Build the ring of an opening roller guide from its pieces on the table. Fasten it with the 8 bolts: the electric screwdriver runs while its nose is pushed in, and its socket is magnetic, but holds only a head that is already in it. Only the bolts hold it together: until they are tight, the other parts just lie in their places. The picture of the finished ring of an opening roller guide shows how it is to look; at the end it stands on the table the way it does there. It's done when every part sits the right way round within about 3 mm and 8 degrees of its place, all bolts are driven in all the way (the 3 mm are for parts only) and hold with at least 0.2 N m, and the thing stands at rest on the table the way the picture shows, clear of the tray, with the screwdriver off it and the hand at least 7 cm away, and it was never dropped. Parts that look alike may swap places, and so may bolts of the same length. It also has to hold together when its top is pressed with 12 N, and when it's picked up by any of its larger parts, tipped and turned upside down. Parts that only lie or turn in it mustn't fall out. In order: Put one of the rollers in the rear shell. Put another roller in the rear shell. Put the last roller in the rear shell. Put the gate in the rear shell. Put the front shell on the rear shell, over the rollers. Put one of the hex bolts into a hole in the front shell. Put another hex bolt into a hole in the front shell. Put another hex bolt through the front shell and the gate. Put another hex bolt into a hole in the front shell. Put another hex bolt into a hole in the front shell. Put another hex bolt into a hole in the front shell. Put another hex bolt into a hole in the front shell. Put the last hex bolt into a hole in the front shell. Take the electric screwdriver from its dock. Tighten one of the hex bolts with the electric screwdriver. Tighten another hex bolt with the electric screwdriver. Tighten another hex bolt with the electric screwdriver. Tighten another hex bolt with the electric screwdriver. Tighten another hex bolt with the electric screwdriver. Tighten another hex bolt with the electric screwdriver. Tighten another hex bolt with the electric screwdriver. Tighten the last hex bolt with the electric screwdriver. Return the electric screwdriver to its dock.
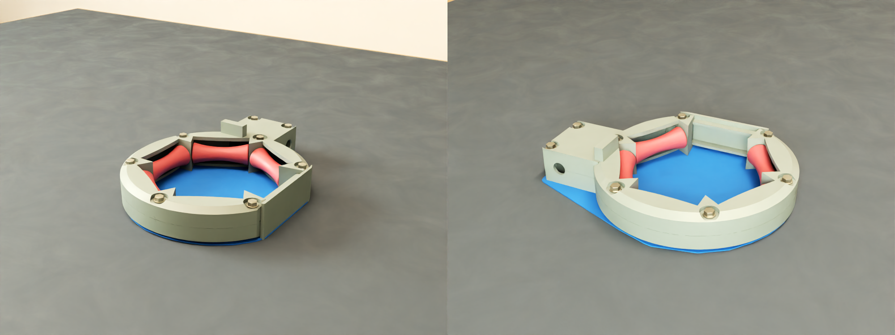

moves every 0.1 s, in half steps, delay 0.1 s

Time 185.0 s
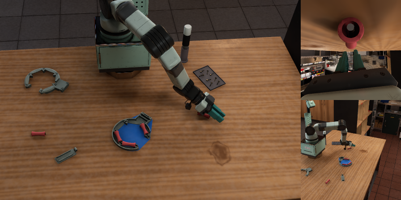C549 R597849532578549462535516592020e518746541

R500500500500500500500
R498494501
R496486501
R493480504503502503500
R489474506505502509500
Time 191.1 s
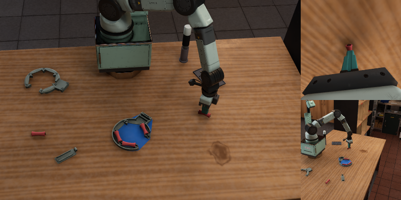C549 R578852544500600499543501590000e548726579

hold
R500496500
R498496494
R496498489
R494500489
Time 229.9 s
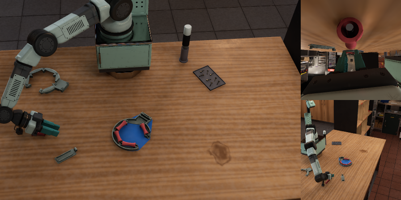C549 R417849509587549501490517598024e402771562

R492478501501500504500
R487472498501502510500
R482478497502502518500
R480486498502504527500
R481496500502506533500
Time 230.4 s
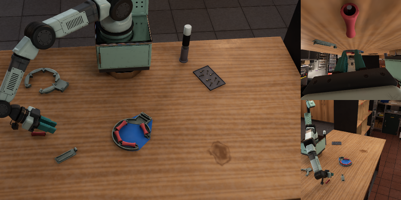C549 R413843508582558500490514598024e401762562

R477500499503506535500
R477502499503504535500
R475502500503504537500
R475502500503506537500
R475502500501506537500
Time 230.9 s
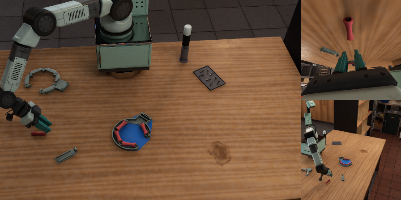C549 R407843508558581498491509599024e404743562

R475502500503504537500e538446482
R474500498503506537500
R474500498503506537500
R475500500503506537500
R477502499503504535500
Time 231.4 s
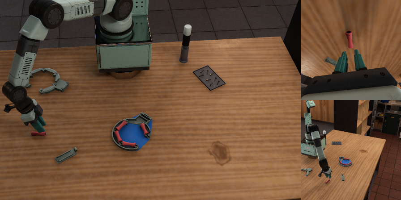C549 R400844508527596498494503600024e414730557

R477504499503504535500
R479512500501504529500
R483518499501504523500
R490520501502502514500
R496518499
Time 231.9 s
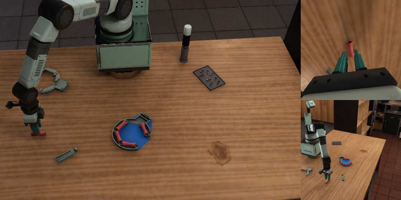C549 R395847508502600500497501600024e424725551

R500512500
R500504500
hold
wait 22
R500500500500500500476
R500502500
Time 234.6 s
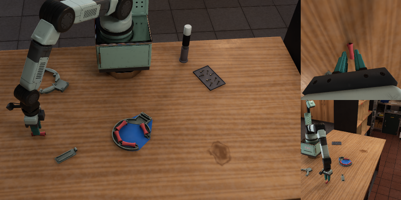C549 R394849508500600500497500600024e425727549

R501506497
R501510496
R501512496
R501512496
R501510496
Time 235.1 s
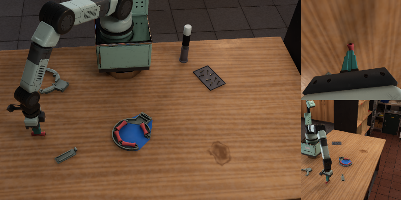C549 R395851507500600500497500600000e425729549

R500508500
R499504504
R499502509
R500502515
R500502519
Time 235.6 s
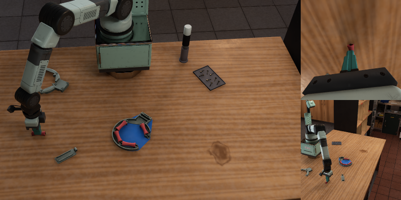C549 R394852508500600500497500600000e425730548

R500504521
R500504519
R500502515500500500500
R501500508
R500498500
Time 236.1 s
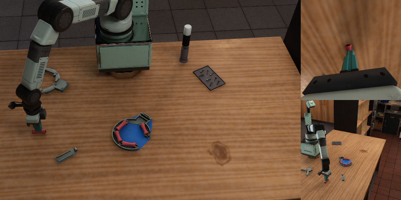C549 R394852513500600500497500600000e424727550

R502496493
R502498487
R500502487
R499504492
R500504500
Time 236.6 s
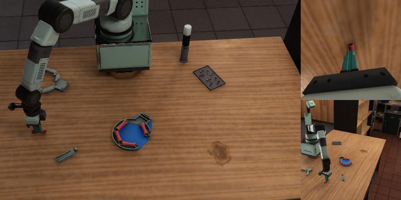C549 R394852510500600500497500600000e424728550

R501502508
R499502515
R500502519
R500502521
R500502521
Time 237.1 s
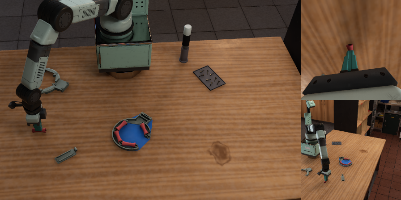C549 R394852513500600500497500600000e423727551

R500502515
R501502508
R501496502
R499488498500500500524
R500484494
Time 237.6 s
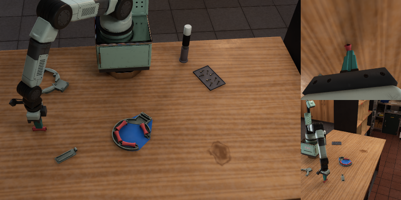C549 R394852516500600500497500600000e423725552

R499484492
R500490494
hold
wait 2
R500498500
hold
